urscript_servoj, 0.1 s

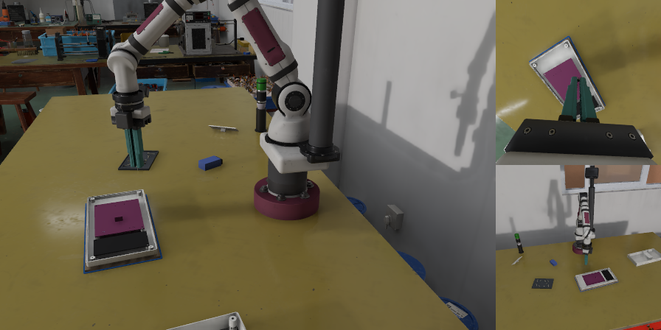R joints 6 24 109 -15 55 -82, 368 -43 898, -1 -1 -100, -88 47 0, 5. Camera 314 918 1303, -20 -89 -41, -97 22 0
servoj([0.1091, 0.4187, 1.9105, -0.2673, 0.9604, -1.4311])
rq_move(240)

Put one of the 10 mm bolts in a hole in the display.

servoj([0.0048, 0.5158, 1.7841, -0.2604, 0.9927, -1.4001])
rq_move(255)
